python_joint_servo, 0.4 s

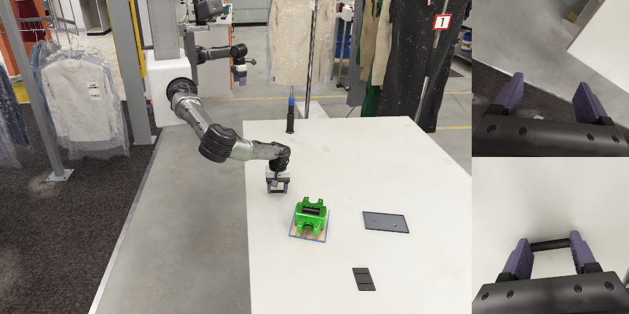R joints 80 83 -110 114 76 -64 139, 368 -464 20, 0 0 -100, -97 25 0, 56. L joints 69 71 -60 126 91 -102 64, 401 341 222, 0 0 -100, 17 -98 0, 74. Torso joints 266. Base. Camera -33 -1605 878, 17 85 -50, 98 -22 -3
right.servo_j([1.403, 1.448, -1.913, 1.992, 1.322, -1.118, 2.434])
right.gripper.move(0.056)
left.servo_j([1.202, 1.233, -1.042, 2.199, 1.580, -1.783, 1.109])
left.gripper.move(0.074)
torso.move(0.266)
base.move(0.000, 0.000, 0.000)

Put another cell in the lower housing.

right.servo_j([1.468, 1.513, -1.832, 2.000, 1.403, -1.240, 2.362])
right.gripper.move(0.050)
